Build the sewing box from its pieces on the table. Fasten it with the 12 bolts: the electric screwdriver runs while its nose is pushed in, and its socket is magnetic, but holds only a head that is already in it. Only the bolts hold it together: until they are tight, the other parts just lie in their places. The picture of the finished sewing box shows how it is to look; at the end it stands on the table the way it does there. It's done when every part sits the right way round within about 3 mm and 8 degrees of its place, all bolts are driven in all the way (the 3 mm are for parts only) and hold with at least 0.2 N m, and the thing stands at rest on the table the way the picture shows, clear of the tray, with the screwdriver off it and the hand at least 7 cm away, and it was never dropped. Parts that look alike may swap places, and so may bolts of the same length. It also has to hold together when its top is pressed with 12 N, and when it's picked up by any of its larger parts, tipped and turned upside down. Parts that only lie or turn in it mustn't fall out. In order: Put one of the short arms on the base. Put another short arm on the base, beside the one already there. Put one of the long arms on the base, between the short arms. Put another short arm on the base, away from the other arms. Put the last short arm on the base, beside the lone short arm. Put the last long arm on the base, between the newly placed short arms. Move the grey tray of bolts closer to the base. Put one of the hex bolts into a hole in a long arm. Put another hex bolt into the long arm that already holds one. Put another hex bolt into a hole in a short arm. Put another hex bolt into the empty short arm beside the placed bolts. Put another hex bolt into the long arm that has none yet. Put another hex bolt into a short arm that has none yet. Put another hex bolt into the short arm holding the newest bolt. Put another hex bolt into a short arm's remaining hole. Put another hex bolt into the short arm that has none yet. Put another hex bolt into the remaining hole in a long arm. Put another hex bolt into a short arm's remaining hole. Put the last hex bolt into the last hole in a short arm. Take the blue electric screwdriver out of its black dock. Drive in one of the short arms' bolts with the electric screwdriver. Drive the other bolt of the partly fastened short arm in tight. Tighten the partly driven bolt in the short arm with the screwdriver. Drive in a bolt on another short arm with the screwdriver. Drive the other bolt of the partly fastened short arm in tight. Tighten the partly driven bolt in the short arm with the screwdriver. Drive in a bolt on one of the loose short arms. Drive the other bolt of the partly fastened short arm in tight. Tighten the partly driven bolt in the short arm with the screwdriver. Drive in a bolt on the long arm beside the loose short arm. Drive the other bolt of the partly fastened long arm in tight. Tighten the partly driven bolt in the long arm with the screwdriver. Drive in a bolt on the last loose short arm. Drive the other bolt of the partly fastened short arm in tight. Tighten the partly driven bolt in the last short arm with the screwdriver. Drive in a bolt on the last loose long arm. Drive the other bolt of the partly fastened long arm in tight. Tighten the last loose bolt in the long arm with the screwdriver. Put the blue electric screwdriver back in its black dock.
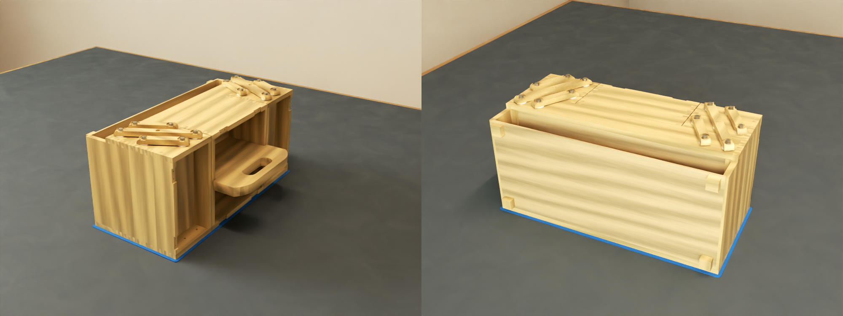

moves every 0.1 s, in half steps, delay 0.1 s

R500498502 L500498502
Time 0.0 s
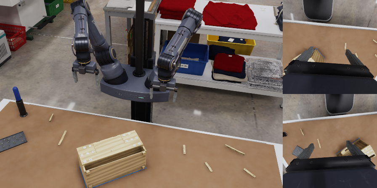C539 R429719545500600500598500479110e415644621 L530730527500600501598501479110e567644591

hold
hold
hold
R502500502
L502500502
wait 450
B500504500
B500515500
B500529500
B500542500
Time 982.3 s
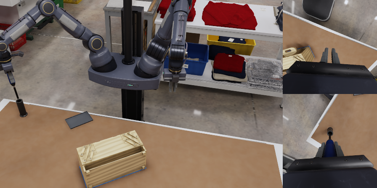C539 R317732567500600501550500414030e371641613 L543722535499600501600501507011e553621601

hold
R502496500
hold
hold
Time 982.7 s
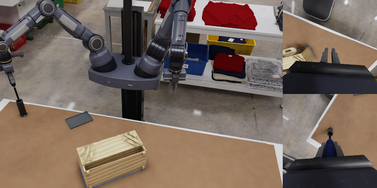C539 R317732567500600501550500414030e371641613 L543722535499600501600501507011e553621601

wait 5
R502498502
R504500503
R504504503
R504510501
R504516501
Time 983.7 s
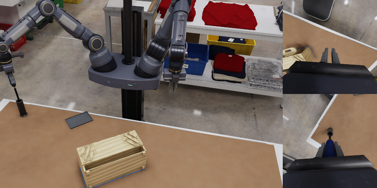C539 R317734567500600501550500414030e370641613 L543722535499600501600501507011e553621601

R504524503
R504528503
R504534503
R504540503
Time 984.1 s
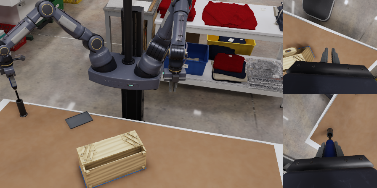C539 R318740567500600501550500414030e369643612 L543722535499600501600501507011e553621601

R502544502
R500546502
R500546502
R502546502
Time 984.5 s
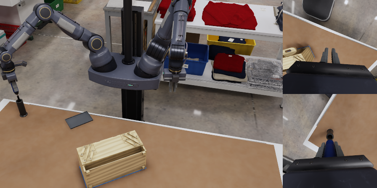C539 R318750567501600501550501414030e365647609 L543722535499600501600501507011e553621601

R502538502
R502526502
R502514502
R504506501
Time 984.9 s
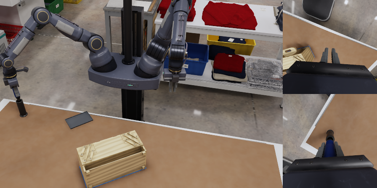C539 R318758567500600501550500414030e363651608 L543722535499600501600501507011e553621601

hold
hold
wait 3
R500498502
R500500500
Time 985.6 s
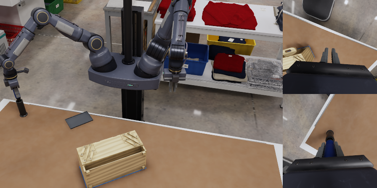C539 R318758567500600501550500414030e363651608 L543722535499600501600501507011e553621601

R502502500
R502502500
R502502502
R502504502
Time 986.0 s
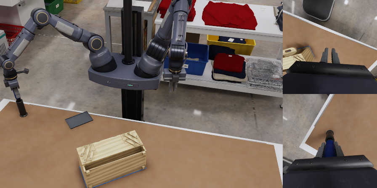C539 R318760567500600501550500414030e363651607 L543722535499600501600501507011e553621601

R502506502
R502506500
R500504500
R500504500e493506505
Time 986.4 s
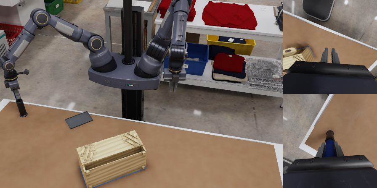C539 R318761567500600501550500414030e362653607 L543722535499600501600501507011e553621601

hold
hold
hold
hold
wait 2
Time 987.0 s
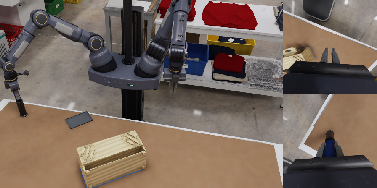C539 R317762567500600501550500414030e361653607 L543722535499600501600501507011e553621601

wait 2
R502498500
R502500500
R502502500
hold
R502500500
R502502500498500502520
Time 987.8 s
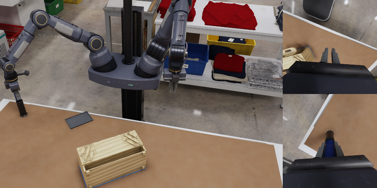C539 R318763567501600501550501414030e361653607 L543722536499600501600501507011e553621601

hold
hold
R500498500500500500500
hold
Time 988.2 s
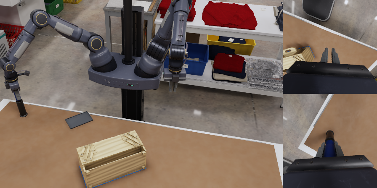C539 R318763567500600501550500414034e361653607 L543722535499600501600501507011e553621601

hold
hold
hold
hold
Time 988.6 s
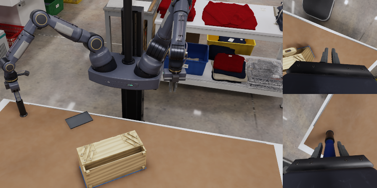C539 R318763567500600501550500414050e361653607 L543722535499600501600501507011e553621601

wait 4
R502496502
R502488502
R502476500
R502456500
R504442501
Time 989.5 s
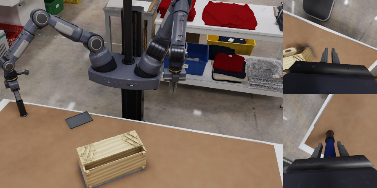C539 R318760567500600501550500414050e363651608 L543722535499600501600501507011e553621601

R504434503
R504432503
R500432502
R500440500
